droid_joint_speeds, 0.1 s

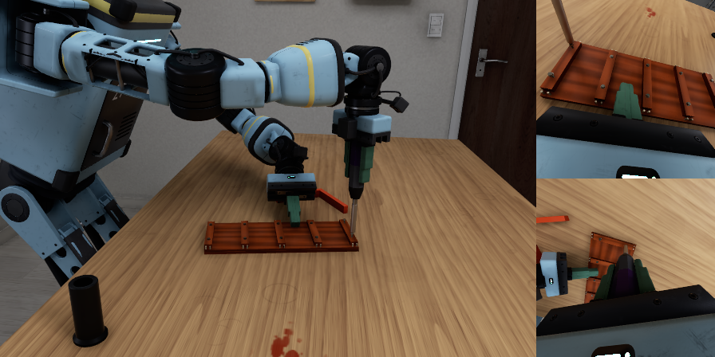R joints 103 21 -69 54 71 -97 -10, 654 -218 155, 1 0 -100, 64 -77 0, 30. L joints 73 5 -71 67 -96 32 -45, 532 -165 23, 17 -85 -50, -98 -19 -1, 0. Torso joints 420. Base. Camera 581 -1079 431, -11 94 -32, 99 12 1

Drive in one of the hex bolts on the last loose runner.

[-0.04, -0.02, -0.01, -0.05, -0.02, 0.05, -0.02, 1.00, 0.00, -0.01, 0.00, -0.02, 0.01, 0.00, -0.02, 1.00, 0.000, 0.000, 0.000, 0.00]
